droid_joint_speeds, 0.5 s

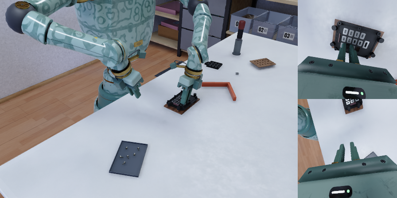R joints 86 72 -100 109 -96 68 -80, 412 -294 900, 0 42 -91, 100 0 0, 18. L joints 78 -8 -106 49 -107 76 -142, 486 -76 792, -10 -15 -98, -5 99 -14, 11. Torso joints 332. Base. Camera 1021 -900 1446, -55 62 -55, 75 67 0

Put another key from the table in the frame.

[0.00, 0.00, 0.00, 0.00, 0.00, 0.00, 0.00, 0.84, 0.02, -0.06, -0.07, -0.02, -0.06, 0.03, 0.07, 0.94, 0.000, 0.000, 0.000, 0.000]
